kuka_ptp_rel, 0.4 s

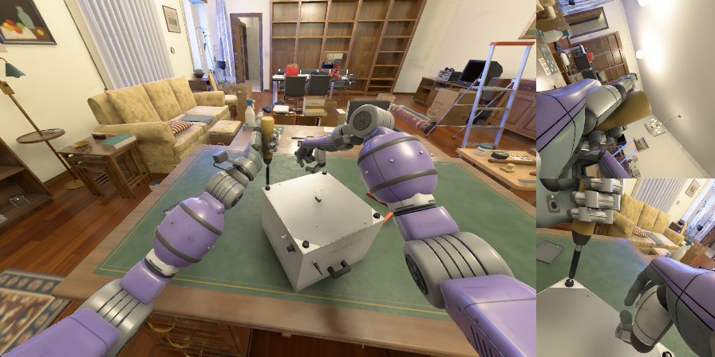R joints 87 12 -23 70 53 -82 -13, 656 -46 249, -1 21 -98, 74 66 14, 1, tips 17 35 106, 18 59 108, 7 43 74, -10 40 66. L joints 60 20 -30 99 7 -8 129, 636 19 383, 31 -87 38, -94 -35 -4, 0, tips 66 -95 79, 21 -31 78, 5 -27 63, -11 -27 54. Torso joints 419. Base. Head 7 36. Camera 178 11 556, 80 10 -59, 12 -99 0

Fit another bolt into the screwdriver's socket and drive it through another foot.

R: GRIP(1.2)
L: PTP_REL {A1 -0.47, A2 0.05, A3 0.08, A4 -0.20, A5 -0.02, A6 0.61, A7 -0.17}
